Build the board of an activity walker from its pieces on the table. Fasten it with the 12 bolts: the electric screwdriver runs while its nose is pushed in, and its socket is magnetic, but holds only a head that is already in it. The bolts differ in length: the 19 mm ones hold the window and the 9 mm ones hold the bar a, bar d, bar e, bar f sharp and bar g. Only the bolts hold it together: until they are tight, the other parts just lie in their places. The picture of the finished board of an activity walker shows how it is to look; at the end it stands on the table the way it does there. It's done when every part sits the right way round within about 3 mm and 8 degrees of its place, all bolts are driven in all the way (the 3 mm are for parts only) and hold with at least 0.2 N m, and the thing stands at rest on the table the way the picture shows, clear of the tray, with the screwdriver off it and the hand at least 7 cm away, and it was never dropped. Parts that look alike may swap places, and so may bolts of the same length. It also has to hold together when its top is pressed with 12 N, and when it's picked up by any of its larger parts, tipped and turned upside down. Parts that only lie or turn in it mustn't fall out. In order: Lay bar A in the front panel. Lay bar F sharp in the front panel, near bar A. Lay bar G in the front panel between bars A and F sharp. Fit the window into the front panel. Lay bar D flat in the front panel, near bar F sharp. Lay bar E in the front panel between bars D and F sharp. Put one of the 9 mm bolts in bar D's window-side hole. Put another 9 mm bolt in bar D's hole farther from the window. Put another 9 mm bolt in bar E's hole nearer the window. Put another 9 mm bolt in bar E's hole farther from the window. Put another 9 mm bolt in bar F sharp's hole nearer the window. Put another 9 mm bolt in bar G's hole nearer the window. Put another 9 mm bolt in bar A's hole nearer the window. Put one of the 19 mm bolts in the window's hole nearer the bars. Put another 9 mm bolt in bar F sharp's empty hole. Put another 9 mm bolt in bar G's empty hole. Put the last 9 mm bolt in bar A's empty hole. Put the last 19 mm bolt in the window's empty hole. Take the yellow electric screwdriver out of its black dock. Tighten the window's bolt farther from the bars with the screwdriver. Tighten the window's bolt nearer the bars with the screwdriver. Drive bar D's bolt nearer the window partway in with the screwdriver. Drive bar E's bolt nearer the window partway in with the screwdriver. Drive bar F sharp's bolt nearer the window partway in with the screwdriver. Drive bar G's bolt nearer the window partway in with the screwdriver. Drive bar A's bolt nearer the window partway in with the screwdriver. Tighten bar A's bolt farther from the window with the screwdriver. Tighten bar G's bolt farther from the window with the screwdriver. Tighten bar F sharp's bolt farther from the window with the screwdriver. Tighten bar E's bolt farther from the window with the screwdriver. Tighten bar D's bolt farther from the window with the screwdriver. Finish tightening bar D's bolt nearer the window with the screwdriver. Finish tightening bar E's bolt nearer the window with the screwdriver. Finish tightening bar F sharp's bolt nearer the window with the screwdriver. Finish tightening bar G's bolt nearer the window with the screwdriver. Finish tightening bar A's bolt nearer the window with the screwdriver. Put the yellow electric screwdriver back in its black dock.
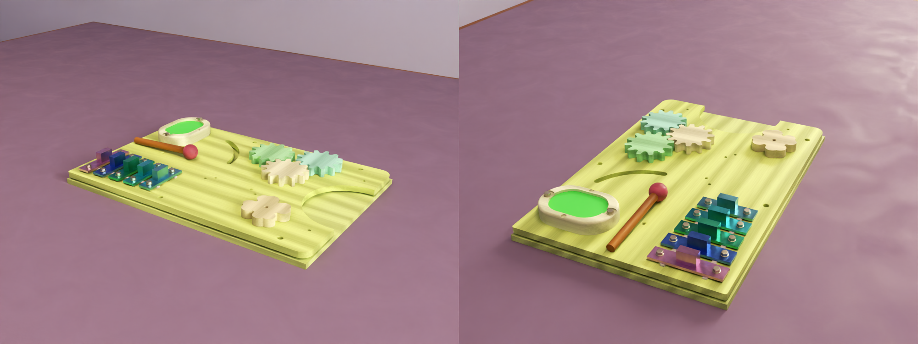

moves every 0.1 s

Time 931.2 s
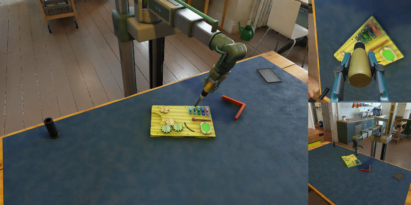C542 R560667462478595521568531434034e562614470

R486481520486500485500
R485486521486500484500
R487491520486500486500
R489495515489500489500
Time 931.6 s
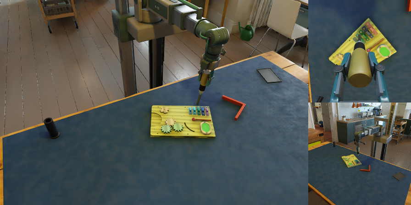C542 R555663468495600505572507431034e549607486

R493498510492499492500
hold
R499499502
hold
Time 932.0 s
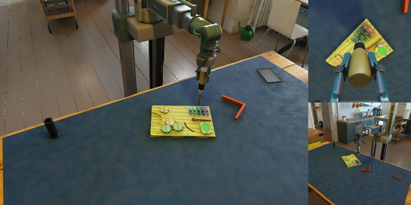C542 R554663470500600499572499431034e543607493

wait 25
R500500501
R501502501
R501504501
R501505501501500500500
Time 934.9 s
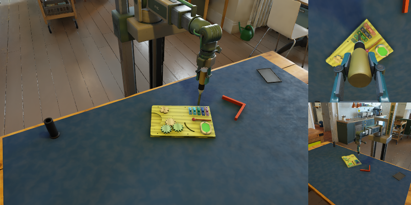C542 R554664470500600499572499431034e543607493

R501506501
R502507501501501500500
R502507501
R502506501
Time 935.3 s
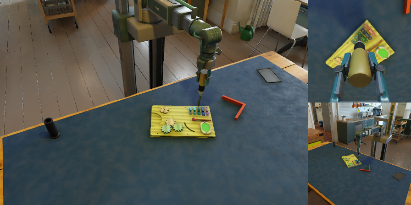C542 R554666471500600500572500431034e544610493

R501505501
R500504501
R500503501
R500503500
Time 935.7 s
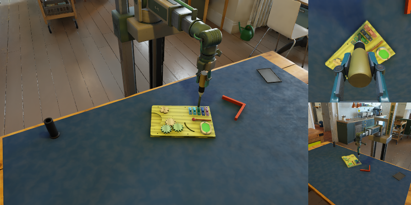C542 R555668471500600500572500430034e544611493

R500502500500507500500
R499501500500515500500
R498500500500522500500
R498500499500524500500
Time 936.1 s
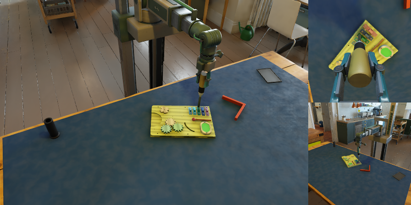C542 R554669471500600500562500421034e544611493

R498500500500525500500
R498500500500525501500
R499500500500525501500
R499500500500525501500
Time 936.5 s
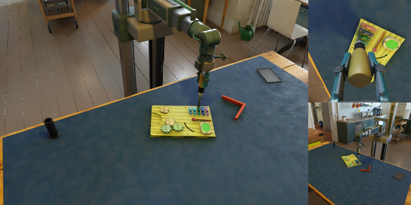C542 R554668471501600501540500408034e543611493

R499500500500525501500
R499500501499525501500
R500500501499525501500
R500500501499524501500
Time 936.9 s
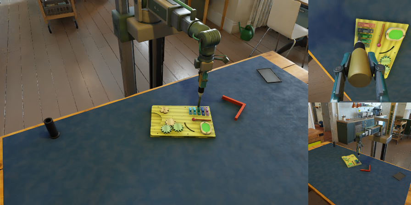C542 R554668471501600500507500400034e543611493

R500500500500518501500
hold
hold
hold
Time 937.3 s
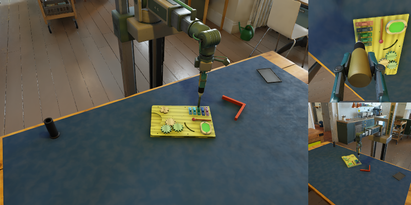C542 R554669471501600501491501400034e543612493

hold
hold
hold
hold
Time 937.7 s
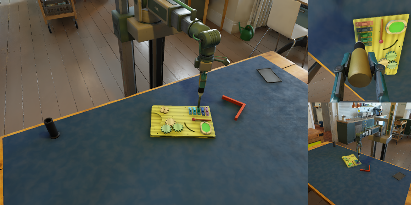C542 R554669471501600501491501400034e543612493

hold
hold
hold
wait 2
R500499500500497500500
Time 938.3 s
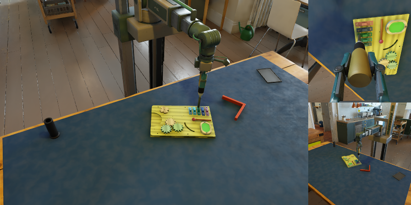C542 R554669471501600501491501400034e543612493

R500499499500489500500
R500499499499481500500
R500499499499476500500
R500499499499475500500
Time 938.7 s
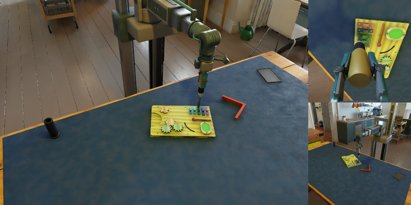C542 R554669471501600501513500401034e543612493

R500499499500475500500
R500499499500475500500
R500499500500475500500
R500499500500475500500
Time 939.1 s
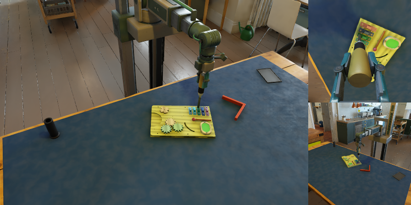C542 R554669471500600501541500409034e543612493

R500499500500475500500
R500499499500475500500
R500499499500475500500
R500499500500479500500
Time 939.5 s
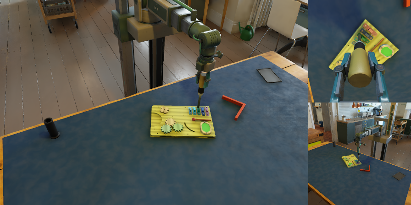C542 R554669471501600501566500425034e543612493

hold
hold
R500499500
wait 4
R500499500500499501500
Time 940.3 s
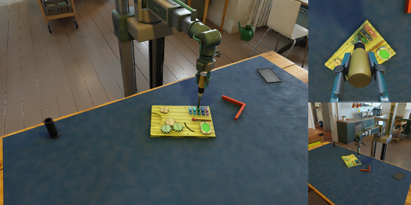C542 R554669471501600501571500430034e543612493

hold
hold
hold
hold
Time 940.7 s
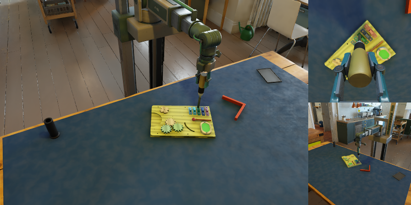C542 R554669470500600501572500431034e544612493

hold
hold
R500500500
R500501500
R500503500
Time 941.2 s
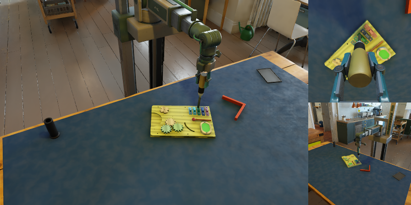C542 R554669471500600501572500431034e544612493

R499504500
hold
R499504500
hold
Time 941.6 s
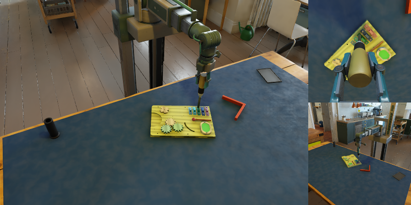C542 R554669471501600501572500431034e543612492

hold
R500504500
hold
hold
